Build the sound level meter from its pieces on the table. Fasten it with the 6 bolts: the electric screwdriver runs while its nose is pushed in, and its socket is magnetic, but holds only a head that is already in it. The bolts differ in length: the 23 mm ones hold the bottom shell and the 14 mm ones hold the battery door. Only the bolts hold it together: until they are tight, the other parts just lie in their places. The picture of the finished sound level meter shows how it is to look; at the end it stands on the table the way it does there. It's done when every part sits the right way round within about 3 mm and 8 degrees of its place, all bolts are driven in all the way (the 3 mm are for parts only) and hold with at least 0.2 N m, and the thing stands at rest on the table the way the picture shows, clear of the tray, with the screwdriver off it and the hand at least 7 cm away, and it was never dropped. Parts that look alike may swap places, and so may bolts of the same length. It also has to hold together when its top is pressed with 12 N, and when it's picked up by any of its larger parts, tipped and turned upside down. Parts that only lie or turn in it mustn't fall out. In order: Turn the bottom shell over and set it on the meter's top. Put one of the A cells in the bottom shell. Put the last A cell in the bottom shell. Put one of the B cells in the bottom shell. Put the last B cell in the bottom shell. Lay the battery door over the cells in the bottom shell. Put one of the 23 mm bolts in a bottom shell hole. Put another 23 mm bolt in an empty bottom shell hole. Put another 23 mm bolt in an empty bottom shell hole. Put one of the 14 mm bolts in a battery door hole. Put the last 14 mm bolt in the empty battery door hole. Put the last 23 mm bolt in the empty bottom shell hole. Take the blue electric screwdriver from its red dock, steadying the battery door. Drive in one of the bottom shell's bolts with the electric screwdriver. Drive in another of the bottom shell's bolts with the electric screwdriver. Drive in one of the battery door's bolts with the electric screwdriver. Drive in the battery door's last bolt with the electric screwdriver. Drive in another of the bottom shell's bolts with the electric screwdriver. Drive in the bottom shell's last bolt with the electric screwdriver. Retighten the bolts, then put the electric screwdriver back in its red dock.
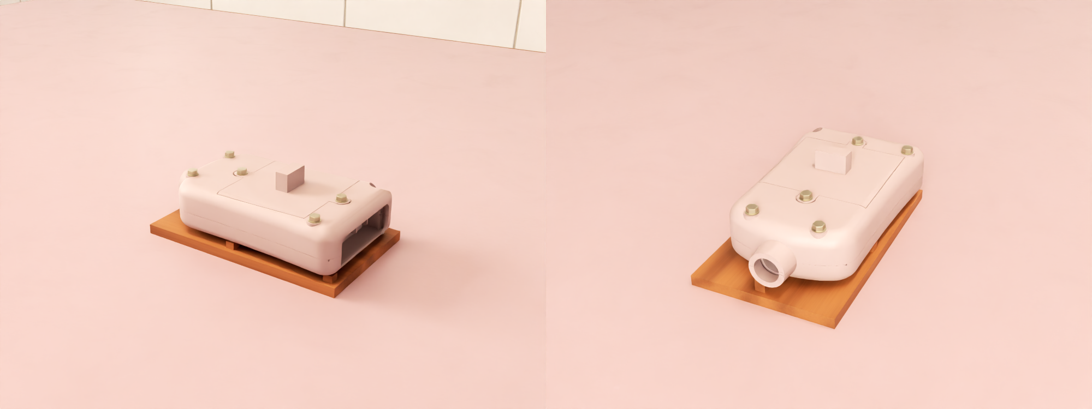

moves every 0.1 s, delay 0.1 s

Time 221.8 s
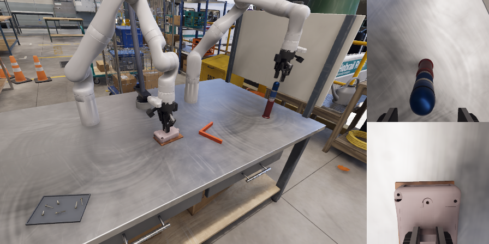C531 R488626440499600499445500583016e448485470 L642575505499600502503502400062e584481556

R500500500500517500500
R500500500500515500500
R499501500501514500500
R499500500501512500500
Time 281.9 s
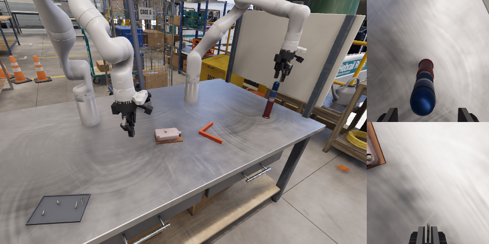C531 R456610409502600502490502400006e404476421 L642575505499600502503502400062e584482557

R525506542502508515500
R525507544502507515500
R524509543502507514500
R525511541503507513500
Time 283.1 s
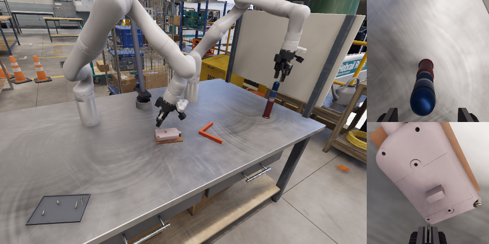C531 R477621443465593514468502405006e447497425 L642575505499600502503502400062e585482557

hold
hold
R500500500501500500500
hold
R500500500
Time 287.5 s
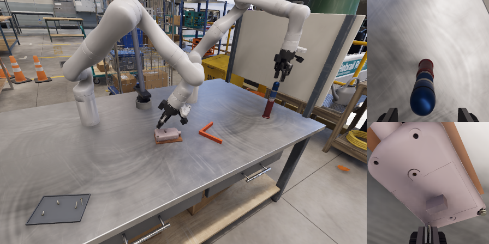C531 R477623443453587517469501405006e454505424 L642575505499600502503502400062e584482557

hold
R501501500500500502500
R501500500
hold
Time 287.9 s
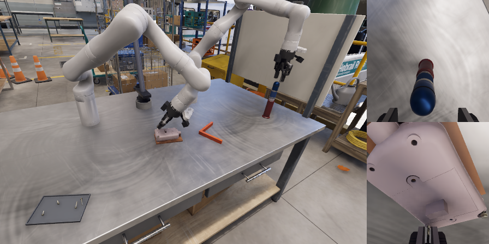C531 R478623443447583518469501405006e459512424 L642575505499600502503502400062e584482557

hold
R500500500500500500506
hold
hold
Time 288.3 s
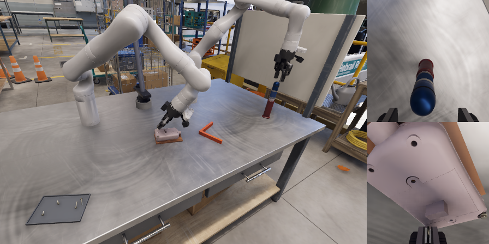C531 R478623443447583518469501405013e460512424 L642575505499600502503502400062e585482557

hold
R500499500
R500497500
R501493499
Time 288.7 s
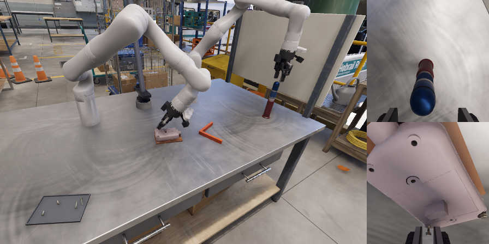C531 R478623443447583518469501405012e460512424 L642575505499600502503502400062e585482557

R501491499
R501491500
R500494500
hold
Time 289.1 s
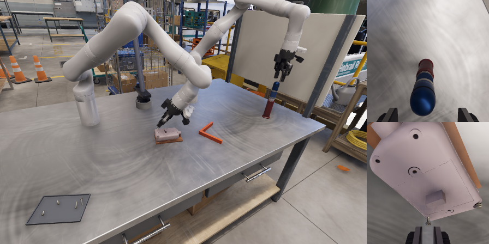C531 R478620443447583518469501405012e459510424 L642575505499600502503502400062e585482557

hold
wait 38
R499498499
R498495496500498499500
R496492492500495497500
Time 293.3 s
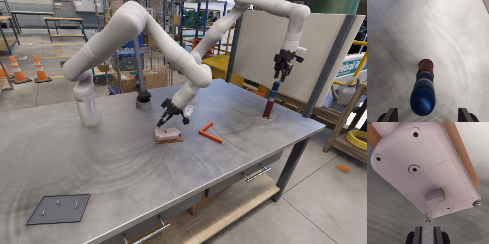C531 R478619442447583518469501405012e458509424 L642575505499600502503502400062e585482557

R493492487499492496500
R490493481499489495500
R489493477499486494500
R488493473499484493500
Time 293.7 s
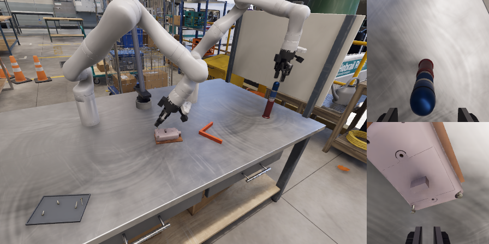C531 R475616435450586510483502402012e451502424 L642575505499600502503502400062e585482557

R488494471499484492500
R487496471500484491500
R485497472501483492500
R484497471501483492500
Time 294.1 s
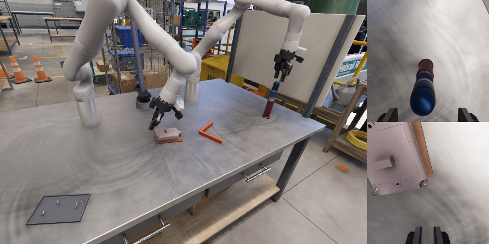C531 R469614423460592498507502400012e439493421 L642575505499600502503502400062e585482557

R485498471501483492500
R486498472502483492500
R487499472503483492500
R487499470503484492500
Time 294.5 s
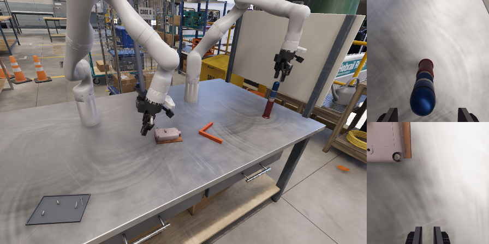C531 R462614411472596492533501406012e425486418 L642575505499600502503502400062e585482557

R486499471503484492500
R486499472504484493500
R486500473504484493500
R487500474504484494500e463501481
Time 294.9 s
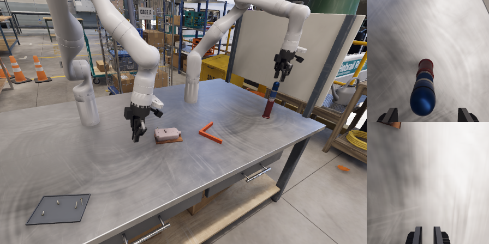C531 R457614398485599492555501417012e410483413 L642575505499600502503502400062e585482557

R487500475505485494500
R487501476505486495500
R486501476505486495500
R487500477506485495500
